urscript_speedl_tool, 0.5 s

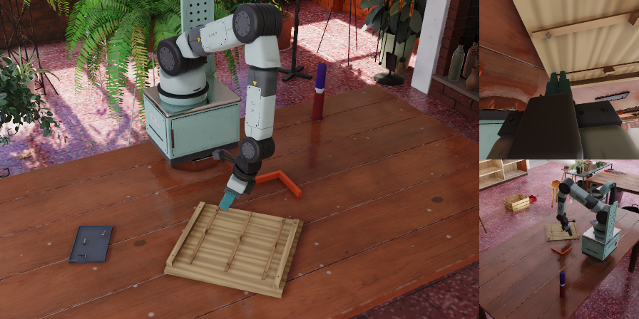R -25 1023 1370, -38 92 10, -26 0 -97, 6. Camera 1068, 1 54 84, 100 -2 0

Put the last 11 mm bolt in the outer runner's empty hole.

speedl(in_tool([0.001, -0.001, 0.008, 0.00, -0.01, 0.02]), a=5)
rq_move(255)
